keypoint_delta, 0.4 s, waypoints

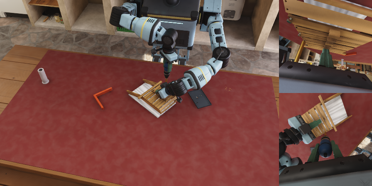R 130 984 1094, -1 100 -1, -45 1 89, 36. L 77 1130 1041, -50 69 53, -73 0 -68, 0. Base. Camera 1241, -2 74 67, 100 3 0

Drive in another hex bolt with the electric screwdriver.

R499504498497501512506500494 L500509501502504499502503499
